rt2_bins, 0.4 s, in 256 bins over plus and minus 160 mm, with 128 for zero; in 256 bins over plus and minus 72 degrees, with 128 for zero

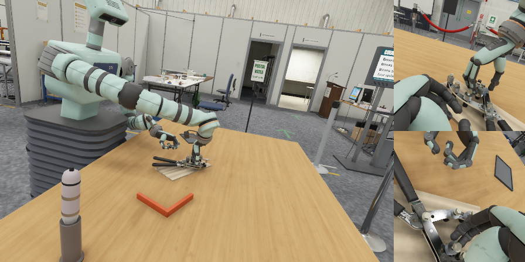R 607 -90 39, 7 -19 -98, -33 92 -20, 28, tips 12 20 104, 20 60 106, 5 60 106. L 482 -55 54, 44 -74 -50, -86 -51 0, 4, tips 15 -27 90, 15 -52 91, 5 -36 62. Base. Camera 739 -945 449, -16 94 -30, 97 21 14

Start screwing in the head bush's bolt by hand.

0 127 131 134 141 133 117 167 128 128 128 128 128 128 128 128 128 128 128 128 128 128 128 242 128 128 128 128 128 128 128 128 128 128 128 128
